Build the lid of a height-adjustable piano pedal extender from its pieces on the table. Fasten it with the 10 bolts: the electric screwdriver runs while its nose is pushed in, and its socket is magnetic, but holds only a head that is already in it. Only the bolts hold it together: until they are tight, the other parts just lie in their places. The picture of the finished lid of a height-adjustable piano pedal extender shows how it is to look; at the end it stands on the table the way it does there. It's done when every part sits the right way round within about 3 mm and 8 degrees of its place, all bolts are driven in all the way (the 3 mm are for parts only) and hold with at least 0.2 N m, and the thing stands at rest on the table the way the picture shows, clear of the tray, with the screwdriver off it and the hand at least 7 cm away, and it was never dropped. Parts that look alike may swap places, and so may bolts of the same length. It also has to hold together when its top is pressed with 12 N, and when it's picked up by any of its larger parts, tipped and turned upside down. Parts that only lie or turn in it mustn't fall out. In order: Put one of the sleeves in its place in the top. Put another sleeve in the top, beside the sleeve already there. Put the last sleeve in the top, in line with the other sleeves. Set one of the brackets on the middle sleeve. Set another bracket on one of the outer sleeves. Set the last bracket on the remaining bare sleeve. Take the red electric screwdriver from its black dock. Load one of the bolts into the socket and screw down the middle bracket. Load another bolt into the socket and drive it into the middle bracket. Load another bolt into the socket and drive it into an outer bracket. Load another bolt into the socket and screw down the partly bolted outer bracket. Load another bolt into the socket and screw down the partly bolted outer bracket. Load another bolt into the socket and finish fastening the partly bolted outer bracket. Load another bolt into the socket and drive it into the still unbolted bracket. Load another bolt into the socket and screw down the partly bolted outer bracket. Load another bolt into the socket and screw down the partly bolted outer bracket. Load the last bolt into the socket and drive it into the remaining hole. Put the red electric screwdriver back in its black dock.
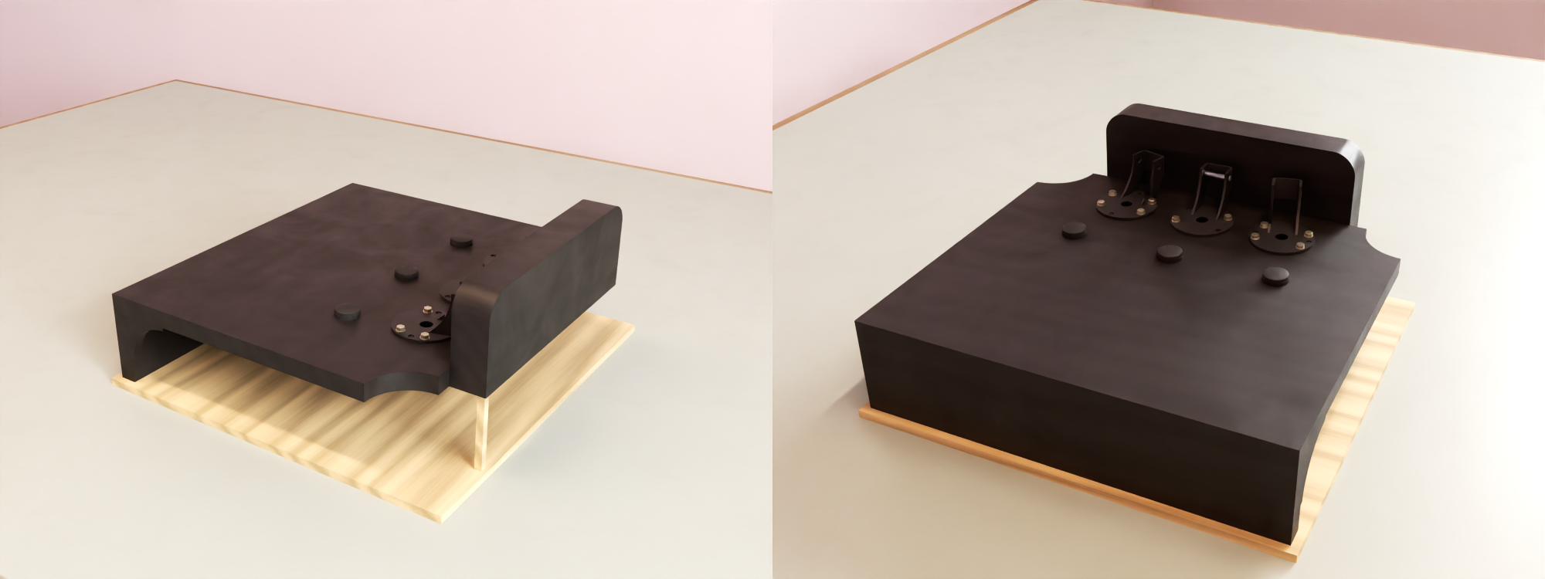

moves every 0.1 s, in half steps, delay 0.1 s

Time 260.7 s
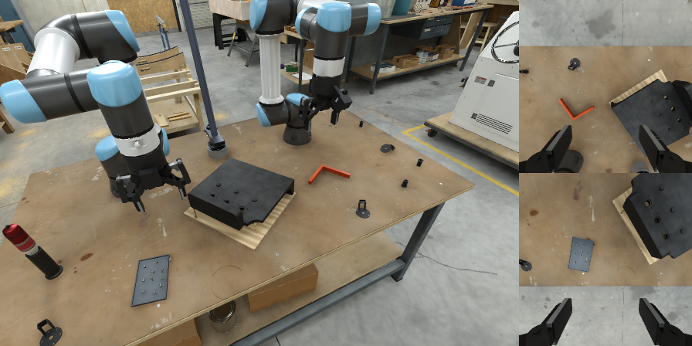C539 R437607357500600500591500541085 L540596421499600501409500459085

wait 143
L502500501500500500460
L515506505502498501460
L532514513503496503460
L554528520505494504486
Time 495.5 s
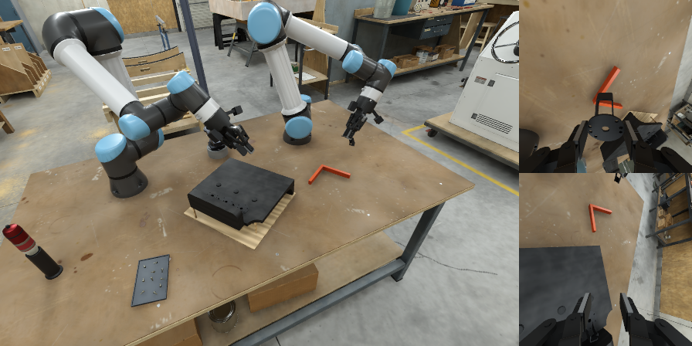C539 R483618431568572489555440442040 L580641482449579466498459409048

R513474538501490465500 L432470469481518532500
R513474538501490465500 L435470468481518532500
R514476540504490463500 L431468467481518532500
R515480539503490465500 L430470469482518530500
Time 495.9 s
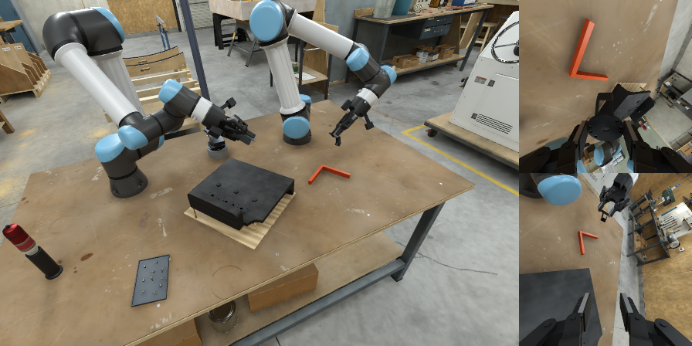C539 R486612440585552495541428444040 L565634476429561465497447415048

R512482533504492470500 L430472471480518529500
R510484528502492473500 L430470471479516531500
R508488520502494480500 L429468472481516532500
R506494513502496486500 L428466474481518532500
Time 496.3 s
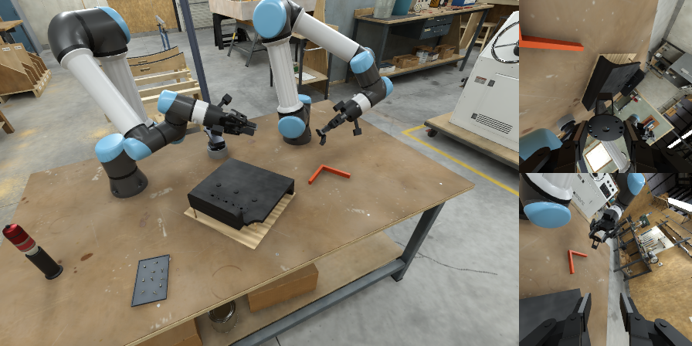C539 R488608446594535500529422445040 L550628469414540468499436423048

R504498506 L428466474481518532500
L430466475481516532500
L433466474481516532500
L433468474482518530500
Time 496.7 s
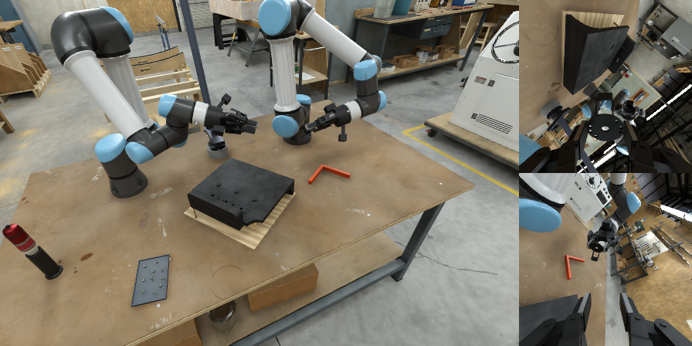C539 R488608447595533501528421445040 L534620464404516476504426433048

L431470473481518532500
L432470471481516532500
L430472471481516532500
L433474472482516530500
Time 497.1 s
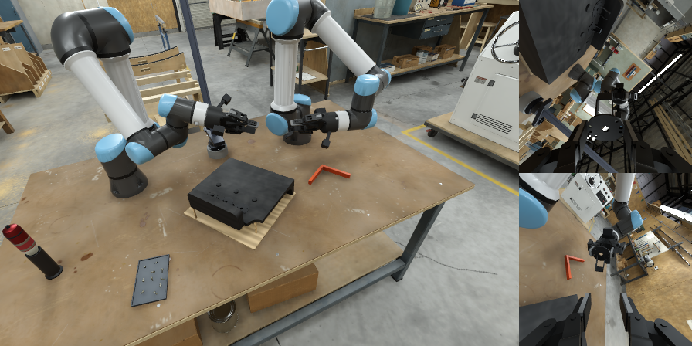C539 R488608447595533501528421445040 L519613458401493489512419442048

L443478475485514527500
L452480478488512523500
L465486484490508518500
L478492491494504513500
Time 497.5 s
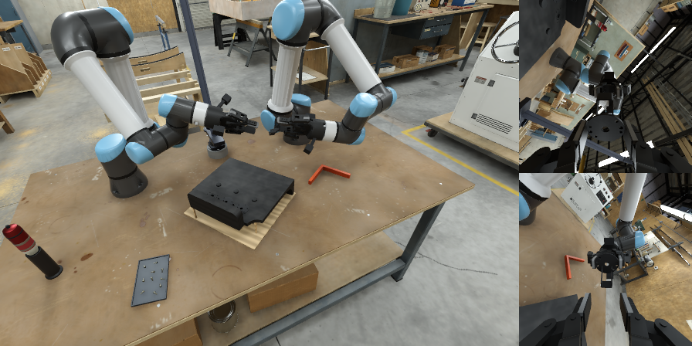C539 R488608447595533501528421445040 L509609453403476499520417449048

L491496495
L496500499499502502500
hold
L500500500
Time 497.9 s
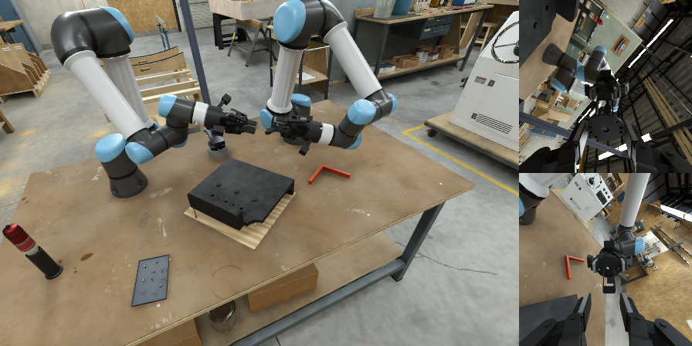C539 R488608447595533501528421445040 L507609453403474501522417449048

hold
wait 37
R513500498
R530502497
R539506498
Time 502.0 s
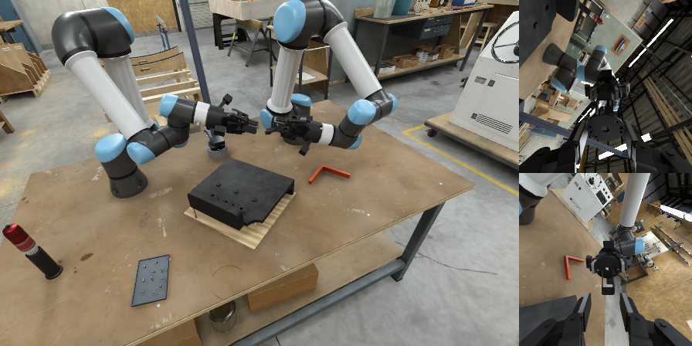C539 R492608446594533501528421445040 L507609452403474501522417449048

R539508498
R532508498
R523506499
R516506501499500497500
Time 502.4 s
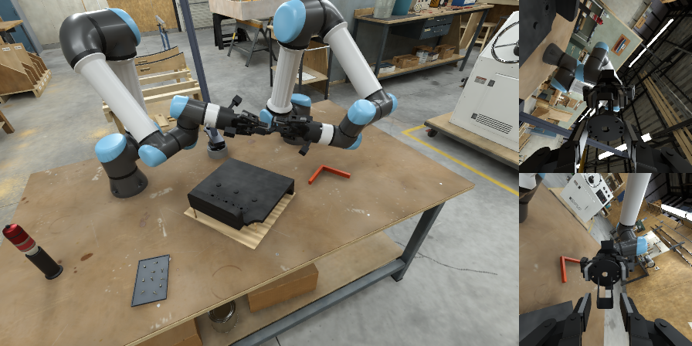C539 R499610446594533501528421445040 L507609452403474501522417449048

R512506502
R508504501
hold
hold
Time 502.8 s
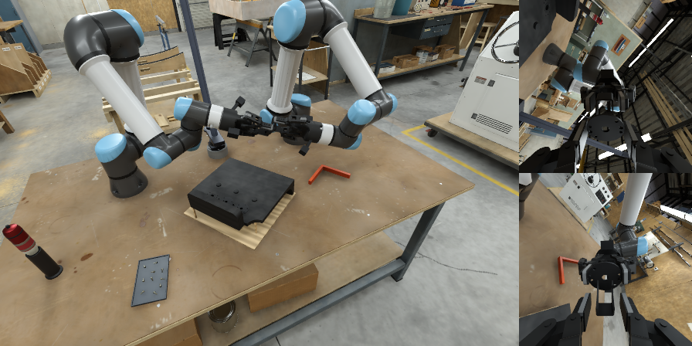C539 R501611446595532501527421445040 L507609452403474501522417449048

hold
R500500500500500500460
hold
hold
hold
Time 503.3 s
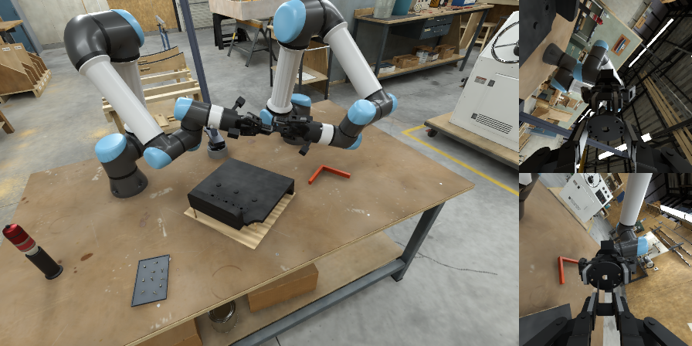C539 R500611446595532501527421445022 L507609452403474501522417449048

hold
hold
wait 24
L500500500500500500515
hold
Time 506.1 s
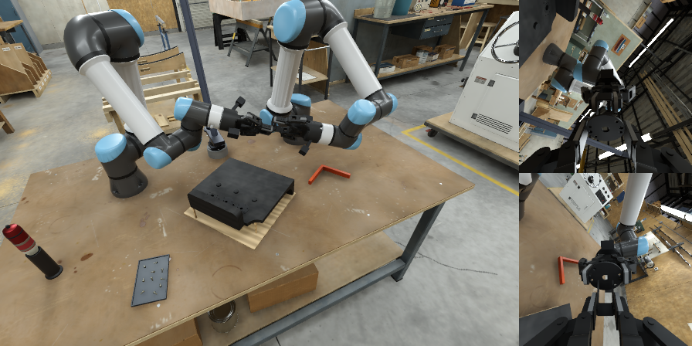C539 R501611446595532501527421445022 L507609452403474501522417449051

hold
hold
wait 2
L511502499
L528508499
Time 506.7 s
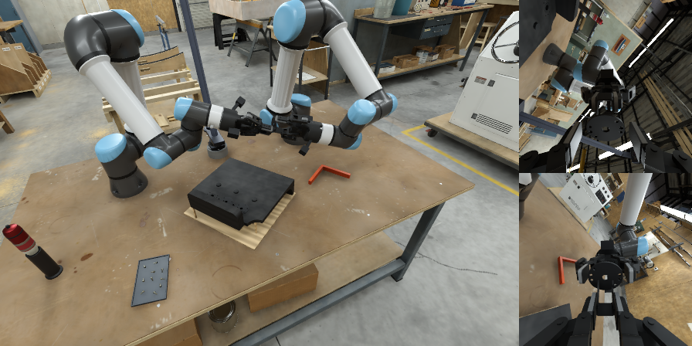C539 R501611446595532501527421445022 L507609453403474501522417449064

L547514499
L568520499499500497500
R499502497499500504500 L567516501497502489500
R497506491497500509500 L549504505495504475500
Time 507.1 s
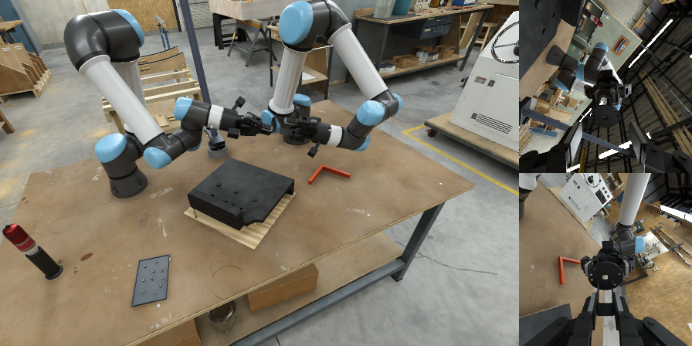C539 R500611446595532501527421445022 L519612452403475501521416450064

R494510481494498517500 L530494510495506465500
R492516472494498525500 L527492509494506462500
R488520467491500533500 L525492508494506462500
R485522461488500536500 L525490508494504462500
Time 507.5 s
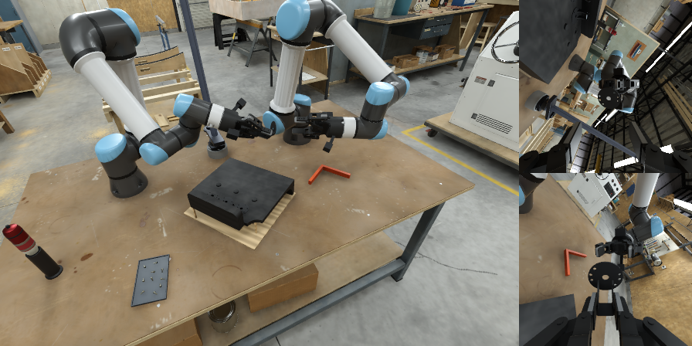C539 R499614441589546500539423449022 L527611454400500505498412453064

R485520463489500534500 L525490506493504464500
R485516468490500530500 L525492506493506464500
R487512477492500525500 L525492506494506462500
R489508484494500517500 L525490506492506461500
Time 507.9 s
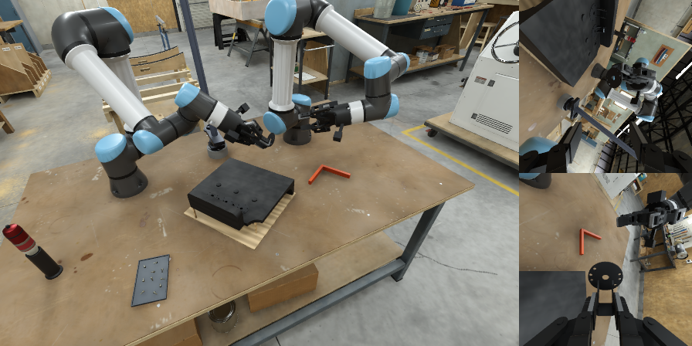C539 R496618434576565497557431455022 L532610456404527508472413458064

R494504492497500509500 L525492508493506464500
R497502497 L525494506493504464500
L527494507494504462500
L527492507494506462500
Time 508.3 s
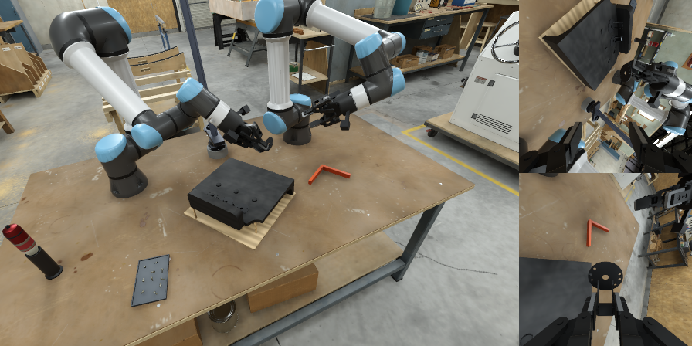C539 R495619432572569496561434456022 L538608457415552509448422464064

L527492509494506462500
L527490509494506462500
L527490507494504462500
L527492507494504462500
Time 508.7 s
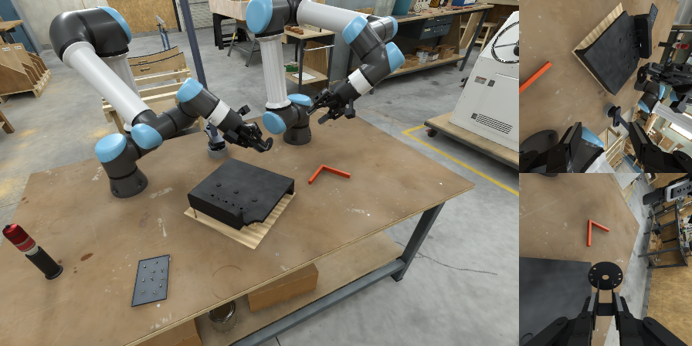C539 R495619432572569496561434456022 L544606459433574510427438471064

L527494509493506464500
L528494509493506464500
L528492509494506462500
L528490509494506462500
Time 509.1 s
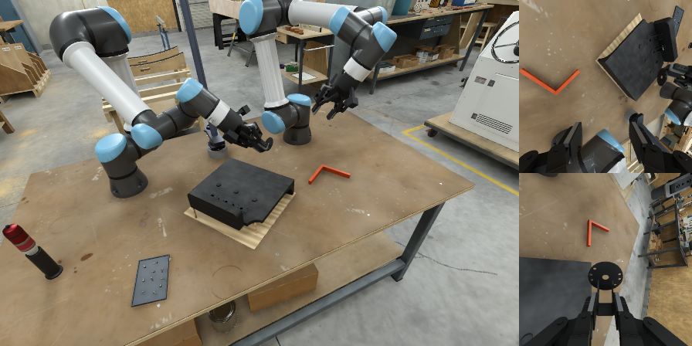C539 R495619432572569496561434456022 L551605461456589507412458476064

L529490507494506462500
L530492506494504462500
L528490503493504464500
L524492504494504468500
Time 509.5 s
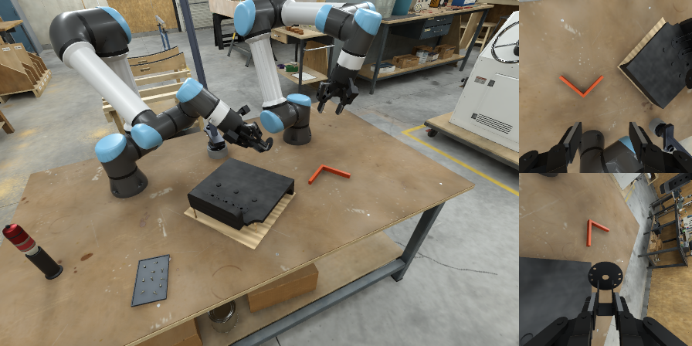C539 R495619432572569496561434456022 L557602462482598504403483481064

L518494504495504475500
L513496504497504482500
L507500504499502489500
L501500503
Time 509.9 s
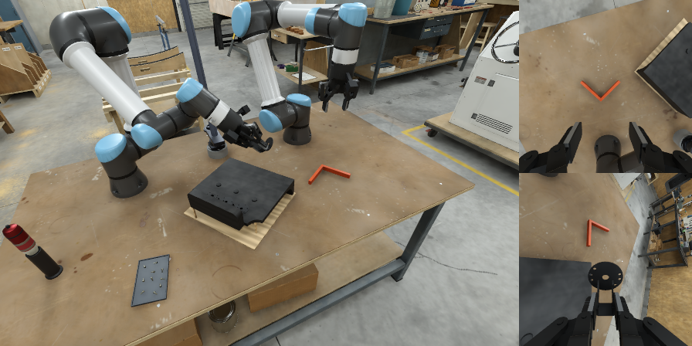C539 R495619432572569496561434456022 L561601463498600501401498484064

L500500500
hold
hold
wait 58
R494504498499500504500
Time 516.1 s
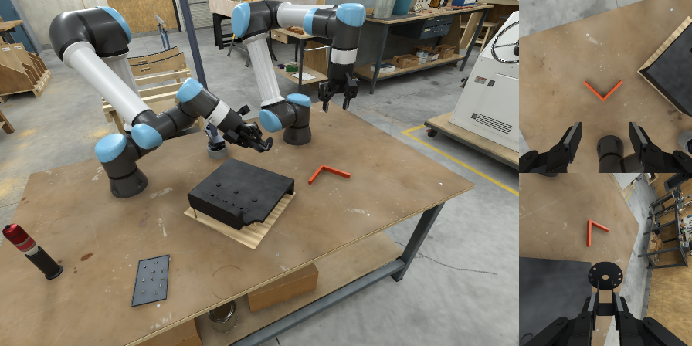C539 R495619432572569496561434456022 L561601463499600501401499484064

R487510494497500509500
R472516489494500517500
R456520486492498525500
R444524484490498530500
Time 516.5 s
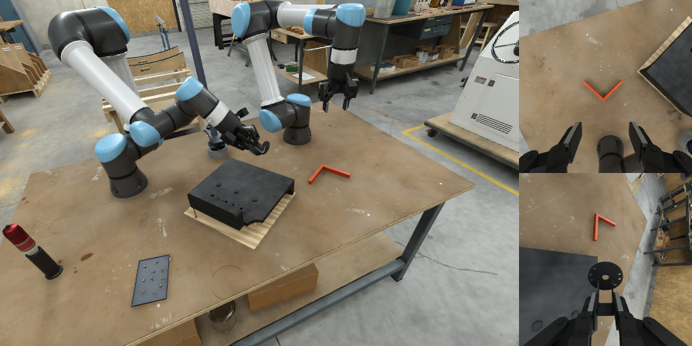C539 R489622430564577493569440459022 L561601463499600501401499484064

R439528482489498534500
R439530480488500536500
R438528477488500536500
R438526477488498536500
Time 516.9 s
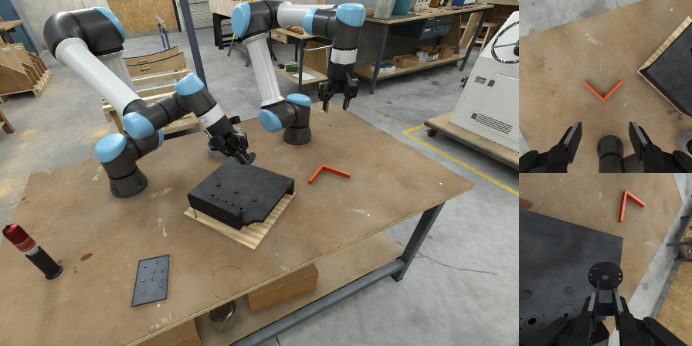C539 R476629426543589487582455465022 L561601463499600501401499484064

R442526479488498536500
R441528481488500538500
R440528483488500536500
R439528482488498536500
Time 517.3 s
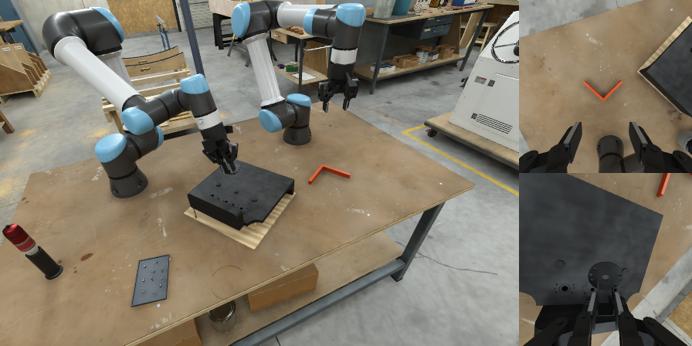C539 R463635422519596480592475469022 L561601463499600501401499484064

R437530479488498536500
R442534479489500534500
R450536479491500528500
R462540481493500521500
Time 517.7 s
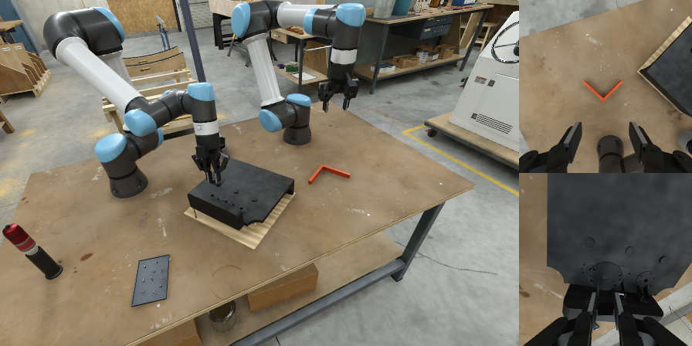C539 R450642417497596473596495471022 L561601463499600501401499484064

R476542484496500511500
R489538488
R494534492499500502500
R497520497
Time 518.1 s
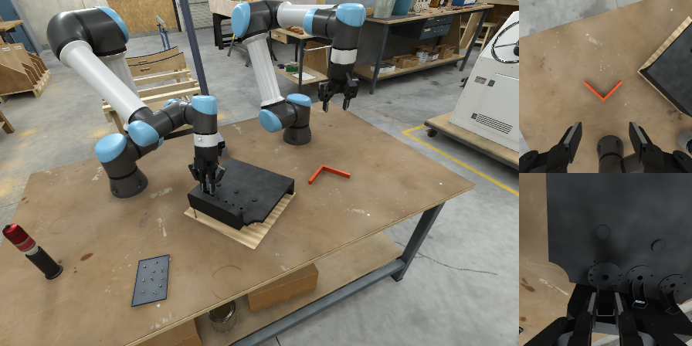C539 R447650414491595471596500471022 L561601463499600501401499484064

R498508499
hold
hold
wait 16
R498504499
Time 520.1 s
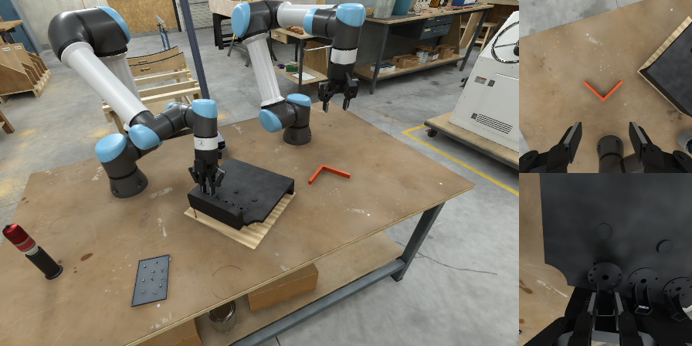C539 R447651414491595471596500471022 L561601463499600501401499484064

R498506499
R498508499
R500506500
R500506500
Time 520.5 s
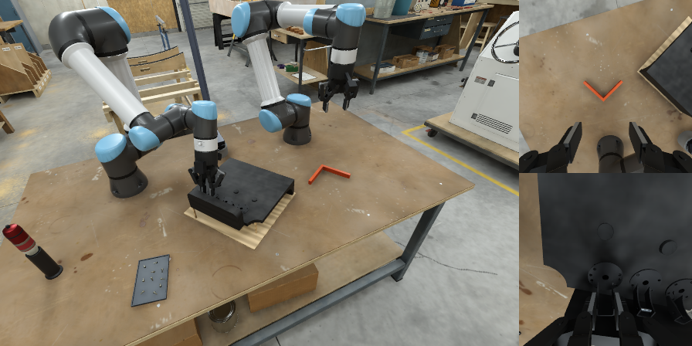C539 R446653414491595471596500471022 L561601463499600501401499484064

R499506502
R499506502
R502506501
R500506500
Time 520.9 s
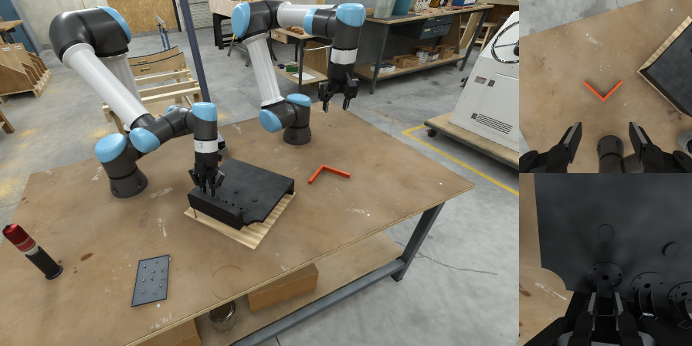C539 R446654415491595471596500471022 L561601463499600501401499484064

R501506498
R500500500
hold
hold
hold
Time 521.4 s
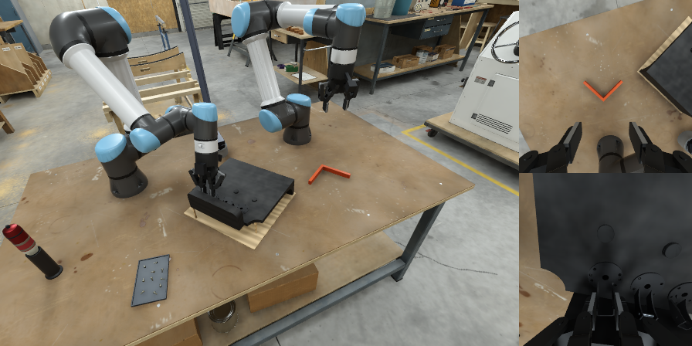C539 R446654415491595471596500471022 L561601463499600501401499484064

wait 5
R500500500500500500514
R500500500500500500509
hold
hold
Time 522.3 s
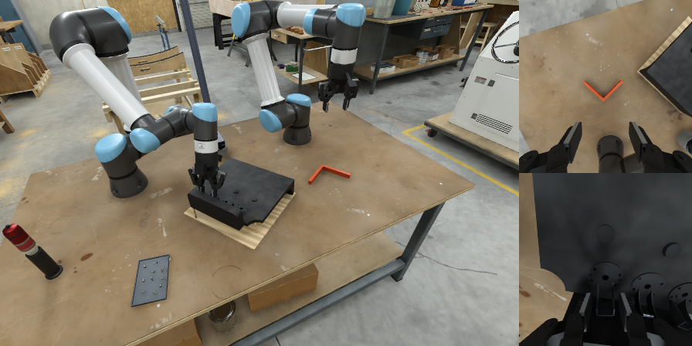C539 R446654415491595471596500471031 L561601463499600501401499484064

hold
R500492500
R500482500
R500470500
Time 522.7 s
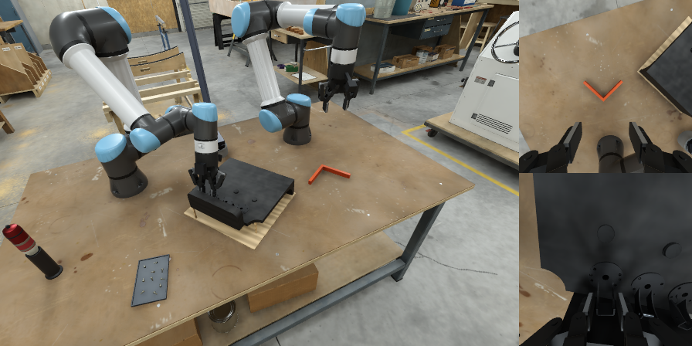C539 R446653415491595471596500471031 L561601463499600501401499484064

R500460500
R499462502
R500470500
R500482500
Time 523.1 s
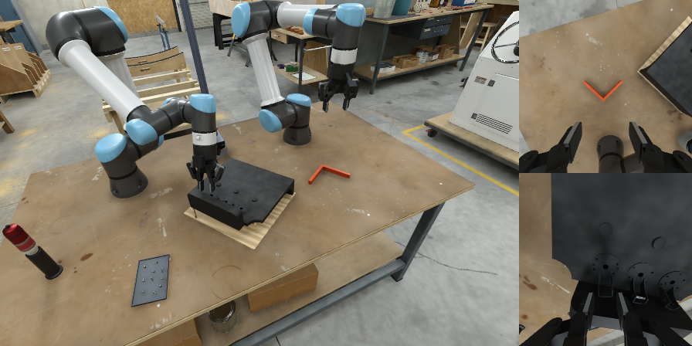C539 R446645415492595471596500471031 L561601463499600501401499484064

hold
hold
hold
hold
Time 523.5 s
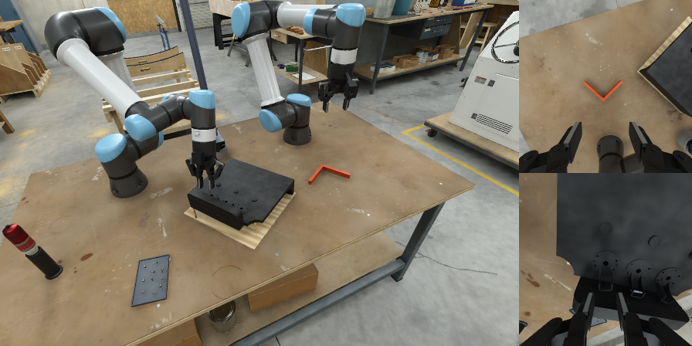C539 R446644415491595471596500471031 L561601463499600501401499484064

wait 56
R500494500 L494500498500500500503
R498478499 L479496493500502500503
R493466489504500501500 L461492485500504500495
R481474462517502506500 L440486478500508500500
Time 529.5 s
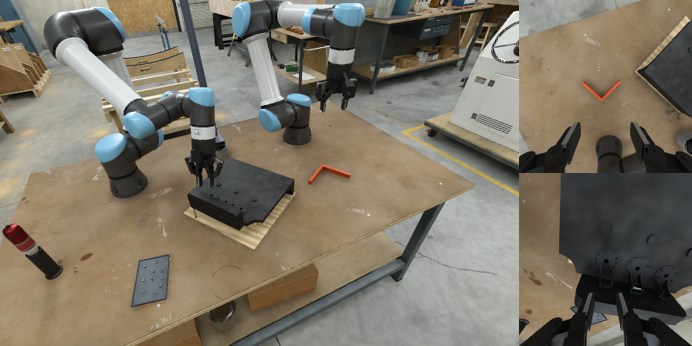C539 R445640414491596472596500471031 L557601461499600501401499486066

R466490436528504511500 L421482472500510500500
R460502422534506513500 L409478468500510500500
R456506416537506514531 L400476465499512502500
R452506417538506512500 L397474466499512502500
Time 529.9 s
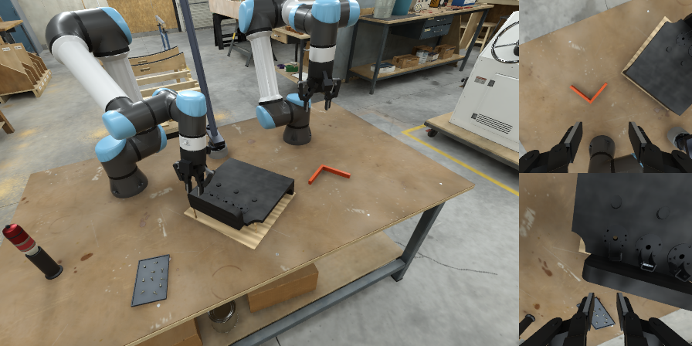C539 R437639398482598495594516470031 L538596455500600501400500494062

R448502422537506510500 L399476467499510502500
R445504425537506508500 L404476466499512502500
R440506428537506508500 L406476465499512502500
R435508428538506506500 L403476462499512502500
